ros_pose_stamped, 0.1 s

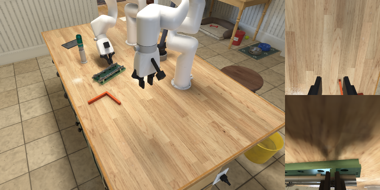R 376 -67 53, -3 64 -77, -99 -10 -5, 6. L 423 501 269, 0 0 -100, 100 7 0, 34. Camera 769 1074 771, -38 -65 -66, -87 50 0
right_pose: {position: {x: 0.3755, y: -0.0675, z: 0.0535}, orientation: {x: -0.703, y: 0.626, z: 0.236, w: 0.243}}
right_gripper: {position: 0.0061}
left_pose: {position: {x: 0.4229, y: 0.5005, z: 0.2694}, orientation: {x: 0.681, y: 0.732, z: 0.000, w: 0.003}}
left_gripper: {position: 0.0343}

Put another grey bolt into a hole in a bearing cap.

right_pose: {position: {x: 0.3746, y: -0.0670, z: 0.0515}, orientation: {x: -0.703, y: 0.626, z: 0.236, w: 0.243}}
right_gripper: {position: 0.0000}
